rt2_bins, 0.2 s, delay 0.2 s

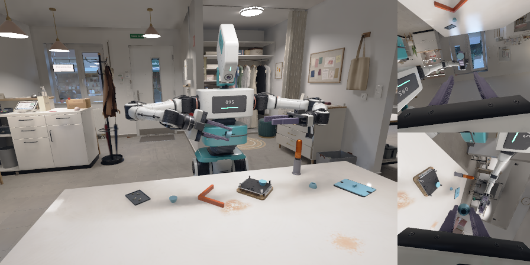R 431 -104 309, 0 94 -33, -11 33 94, 37. L 439 94 360, 0 -100 0, 100 0 0, 62. Base. Camera 1289 -387 535, -96 17 -24, 18 98 -2

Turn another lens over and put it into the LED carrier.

0 130 158 140 147 134 127 193 128 128 128 128 128 128 132 128 128 128
